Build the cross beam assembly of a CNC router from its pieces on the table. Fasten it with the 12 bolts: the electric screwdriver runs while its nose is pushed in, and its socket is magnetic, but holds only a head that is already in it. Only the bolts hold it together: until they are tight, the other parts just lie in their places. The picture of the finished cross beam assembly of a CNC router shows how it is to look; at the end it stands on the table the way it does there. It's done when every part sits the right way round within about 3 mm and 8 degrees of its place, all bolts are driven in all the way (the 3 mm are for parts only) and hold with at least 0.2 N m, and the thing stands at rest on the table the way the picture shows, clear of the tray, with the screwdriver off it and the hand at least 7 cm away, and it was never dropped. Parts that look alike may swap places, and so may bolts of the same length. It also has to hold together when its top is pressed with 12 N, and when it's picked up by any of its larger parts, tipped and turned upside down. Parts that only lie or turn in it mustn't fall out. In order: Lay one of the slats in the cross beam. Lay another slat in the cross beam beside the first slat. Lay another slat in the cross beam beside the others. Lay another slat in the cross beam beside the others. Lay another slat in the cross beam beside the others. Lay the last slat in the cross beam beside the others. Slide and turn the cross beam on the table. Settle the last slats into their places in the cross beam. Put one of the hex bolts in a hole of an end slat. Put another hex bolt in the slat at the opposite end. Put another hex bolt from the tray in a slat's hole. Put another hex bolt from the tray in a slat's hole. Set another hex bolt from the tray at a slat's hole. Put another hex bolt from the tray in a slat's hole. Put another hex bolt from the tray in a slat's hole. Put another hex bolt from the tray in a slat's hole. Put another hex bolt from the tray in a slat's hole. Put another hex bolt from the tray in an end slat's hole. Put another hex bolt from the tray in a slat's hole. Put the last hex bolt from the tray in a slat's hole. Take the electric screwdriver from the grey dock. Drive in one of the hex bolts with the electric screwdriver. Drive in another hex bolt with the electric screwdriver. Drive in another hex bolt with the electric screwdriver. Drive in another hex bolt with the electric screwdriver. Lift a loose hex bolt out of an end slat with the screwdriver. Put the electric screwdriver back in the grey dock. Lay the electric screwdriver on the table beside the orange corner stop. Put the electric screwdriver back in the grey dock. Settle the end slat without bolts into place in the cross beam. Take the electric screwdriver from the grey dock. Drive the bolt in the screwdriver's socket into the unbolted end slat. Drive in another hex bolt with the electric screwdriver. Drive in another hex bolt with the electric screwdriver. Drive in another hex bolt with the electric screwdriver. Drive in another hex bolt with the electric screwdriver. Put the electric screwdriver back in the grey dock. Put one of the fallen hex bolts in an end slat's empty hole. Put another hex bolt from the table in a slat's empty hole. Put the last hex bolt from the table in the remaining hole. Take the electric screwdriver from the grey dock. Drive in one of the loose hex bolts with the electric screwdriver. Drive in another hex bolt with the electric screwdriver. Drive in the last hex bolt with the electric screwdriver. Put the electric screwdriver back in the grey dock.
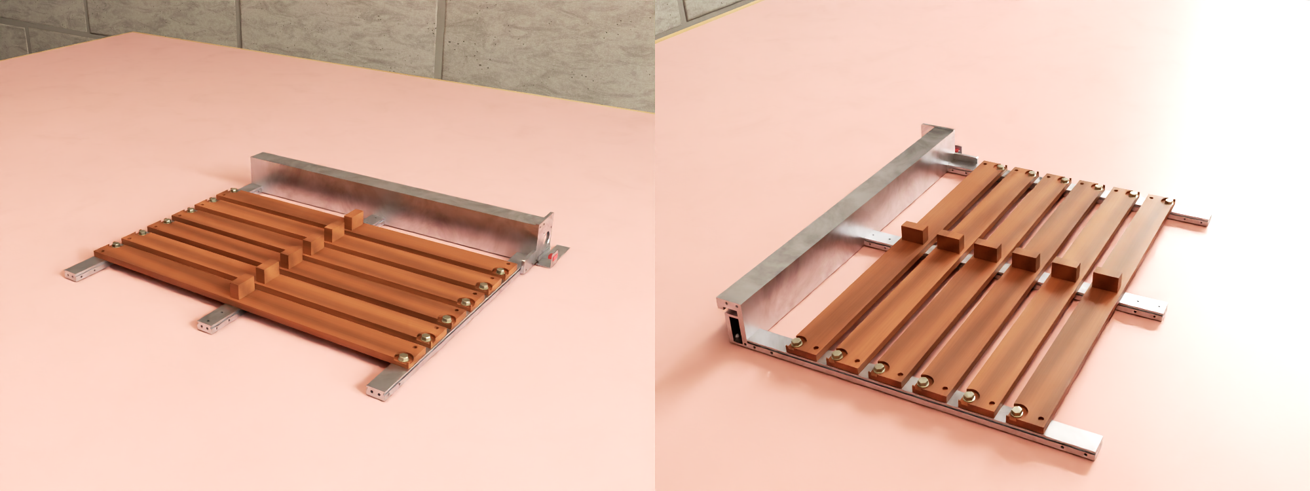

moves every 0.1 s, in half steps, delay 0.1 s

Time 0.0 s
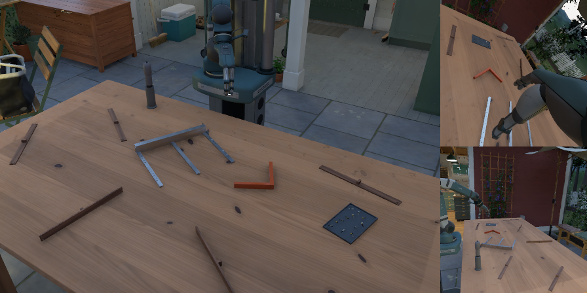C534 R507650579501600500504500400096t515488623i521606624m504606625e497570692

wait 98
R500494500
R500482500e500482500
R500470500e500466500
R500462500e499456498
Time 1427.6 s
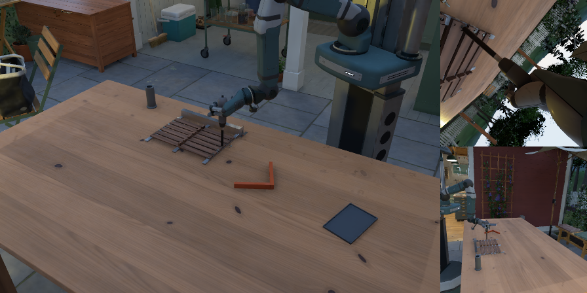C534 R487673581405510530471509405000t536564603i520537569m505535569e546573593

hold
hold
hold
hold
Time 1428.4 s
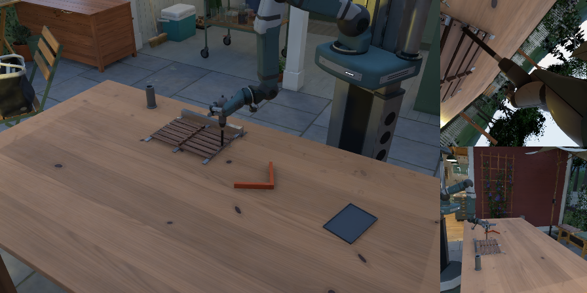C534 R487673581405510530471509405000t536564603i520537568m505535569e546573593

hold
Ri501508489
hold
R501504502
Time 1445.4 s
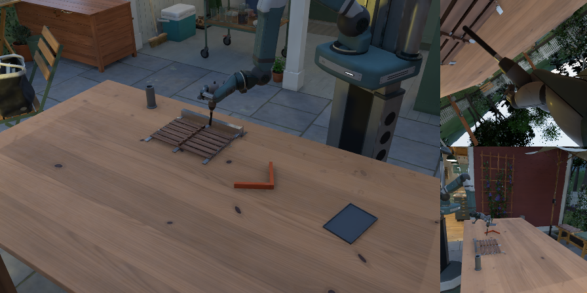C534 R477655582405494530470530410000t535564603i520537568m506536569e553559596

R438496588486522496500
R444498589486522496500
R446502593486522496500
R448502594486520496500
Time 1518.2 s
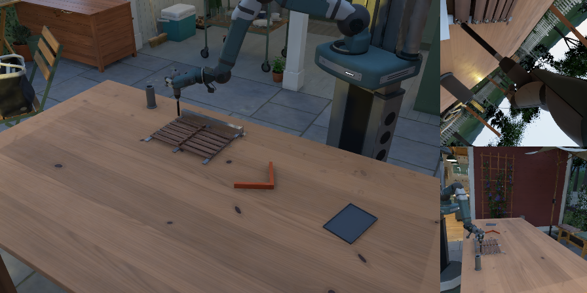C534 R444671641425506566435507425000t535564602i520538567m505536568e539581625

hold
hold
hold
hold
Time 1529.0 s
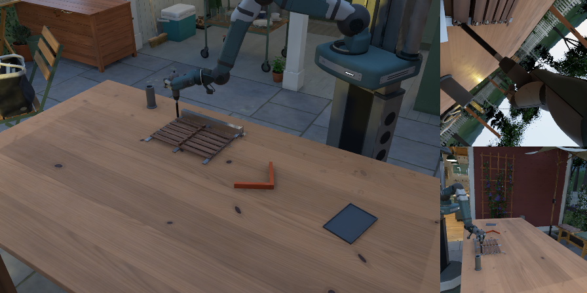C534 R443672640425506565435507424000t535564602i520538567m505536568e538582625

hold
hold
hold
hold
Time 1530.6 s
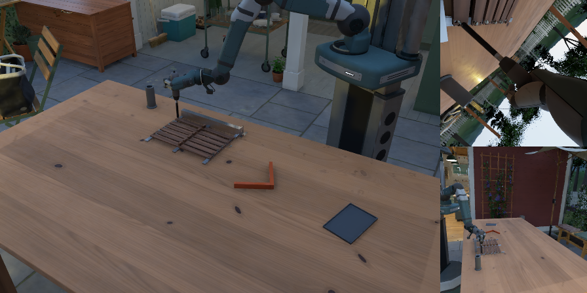C534 R443672640425506565435507424000t535564602i520538567m506536569e538582625

hold
hold
hold
hold
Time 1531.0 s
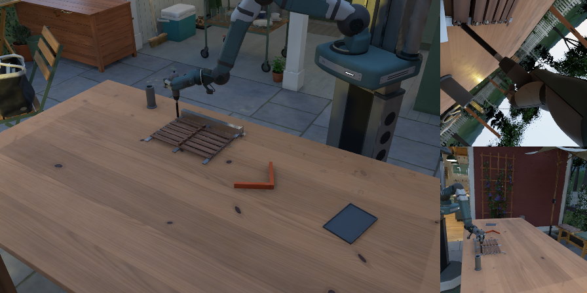C534 R443672640425506565435507424000t535564602i520538567m505536568e538582625

Rm501508490
hold
hold
hold
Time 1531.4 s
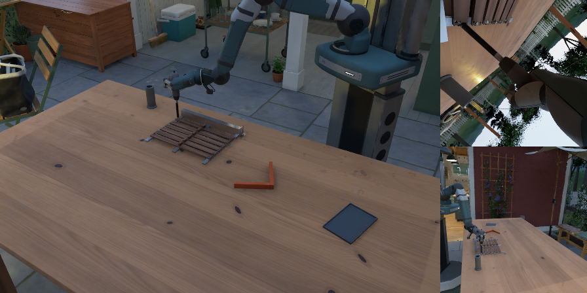C534 R443672640425506565435507424000t535564602i520538567m506536569e538582625

hold
hold
hold
hold
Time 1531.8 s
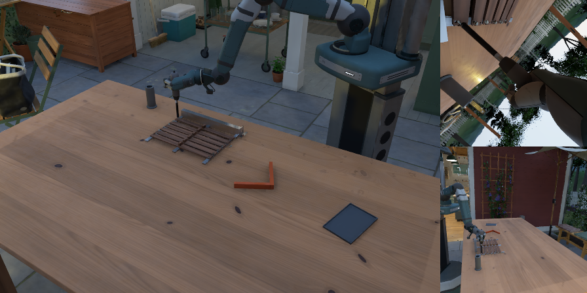C534 R443672640425506565435507424000t535564602i520538567m506536569e538582625

hold
Rm500508489
hold
hold
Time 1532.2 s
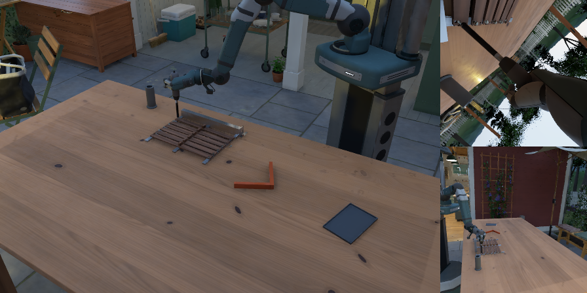C534 R443672640425506565435507424000t535564602i520538567m506536568e538582625

hold
hold
hold
hold
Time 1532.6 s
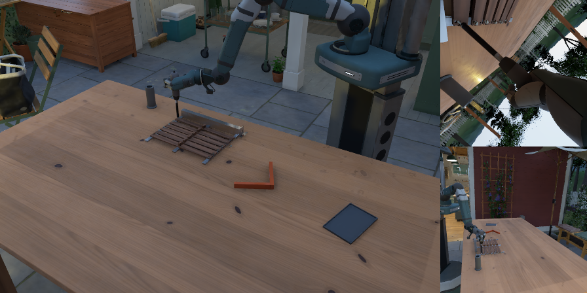C534 R443672640425506565435507424000t535564602i520538567m505536568e538582625

hold
hold
hold
hold
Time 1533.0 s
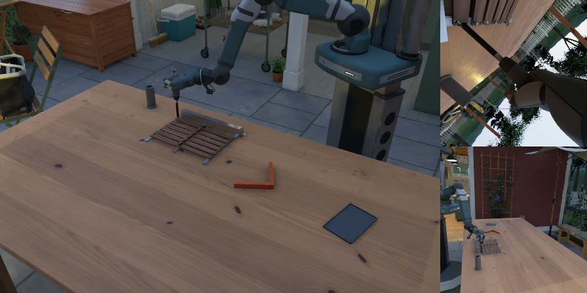C534 R443672640425506565435507424000t535564602i520538567m505536568e538582625

hold
hold
hold
hold
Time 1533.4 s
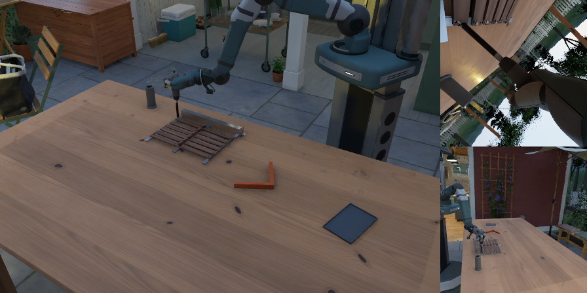C534 R443672640425506565435507424000t535564602i520538567m505536568e538582625

hold
hold
hold
hold
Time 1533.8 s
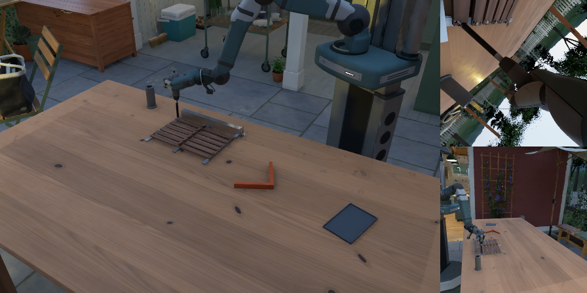C534 R443672640425506565435507424000t535564602i520538567m505536568e538582625

hold
hold
hold
hold
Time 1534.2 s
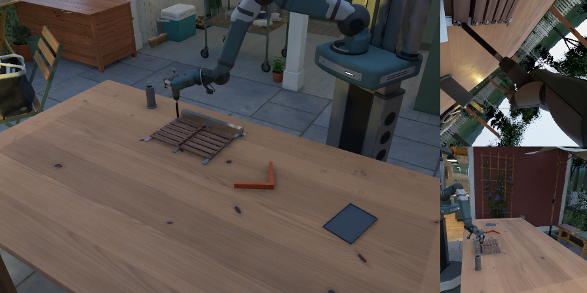C534 R443672640425506565435507424000t535564602i520538567m505536568e538582625

hold
hold
hold
hold
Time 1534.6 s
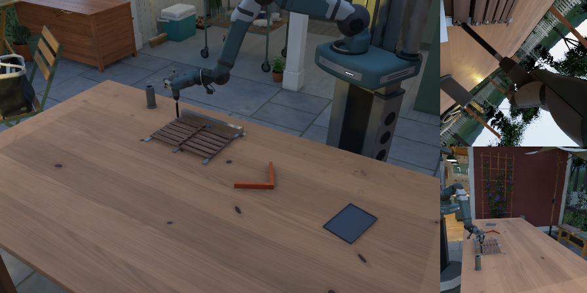C534 R443672640425506565435507424000t535564602i520538567m505536568e538582625

hold
hold
hold
hold
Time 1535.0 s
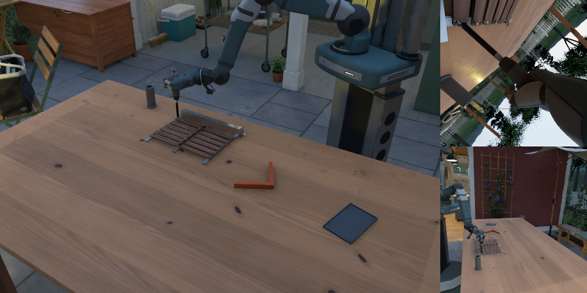C534 R443672640425506565435507424000t535564602i520538567m505536568e538582625

hold
hold
hold
hold
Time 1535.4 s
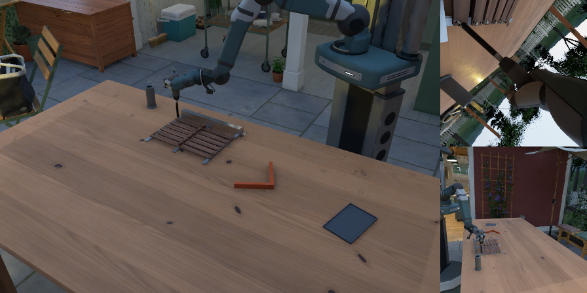C534 R443672640425506565435507424000t535564602i520538567m505536568e538582625

hold
hold
hold
Ri500507491
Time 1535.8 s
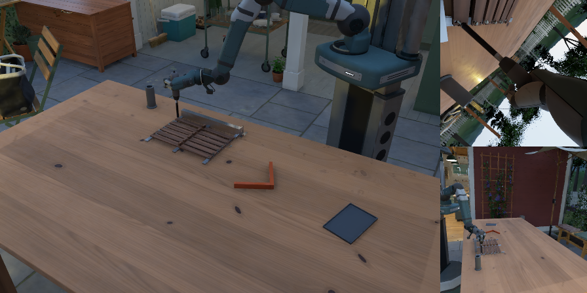C534 R443672640425506565435507424000t535564602i520538567m505536568e538582625

hold
hold
hold
hold
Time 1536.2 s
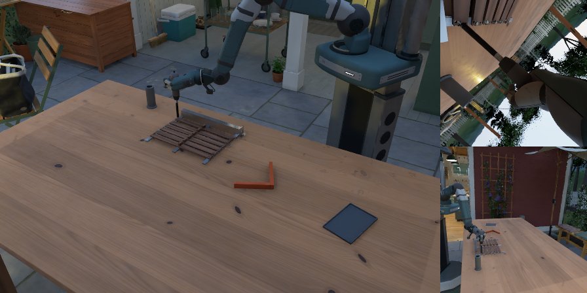C534 R443672640425506565435507424000t535564602i520538567m505536568e538582625

hold
hold
hold
Rm500508490
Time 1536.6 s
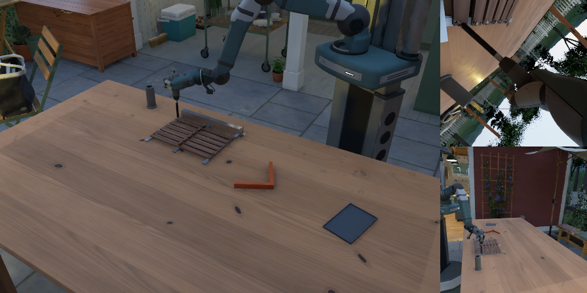C534 R443672640425506565435507424000t535564602i520538567m505536568e538582625

hold
R500500500
hold
hold
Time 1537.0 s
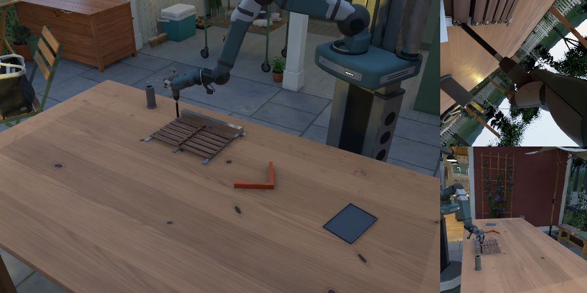C534 R443672640425506565435507424000t535564602i520538567m505536569e538583625

hold
hold
hold
hold
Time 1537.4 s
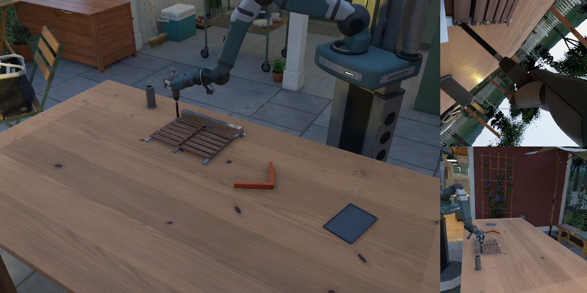C534 R443672640425506565435507424000t535564602i520538567m505536569e538583625

hold
hold
R500500500
Ri500507490
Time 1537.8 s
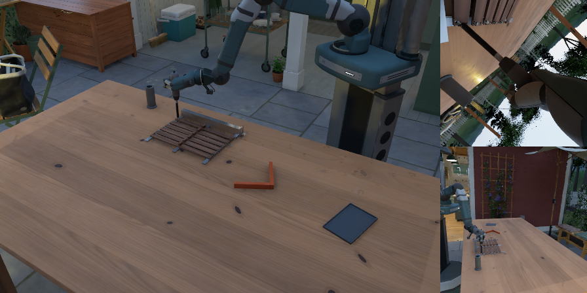C534 R443672640425506565435507424000t535564602i520538567m505536569e538583625

hold
hold
hold
Rm500508489
